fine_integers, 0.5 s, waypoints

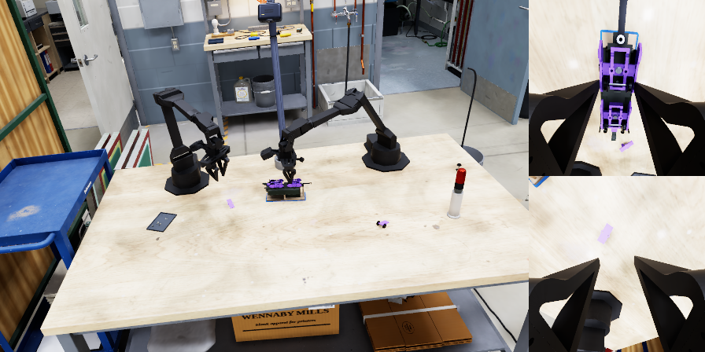R 300 -291 161, -1 -1 -100, 84 -55 0, 40. L 270 -6 93, 0 -2 -100, 99 -14 1, 40. Camera 1719 -132 1003, -85 1 -52, 7 99 -9
29951,-29117,16062,27583,14859,-190,3982,26971,-579,9322,23542,20536,-185,3982

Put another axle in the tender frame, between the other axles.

29965,-29115,16093,27586,14857,-185,3982,27030,-375,11283,23503,20598,-196,3979
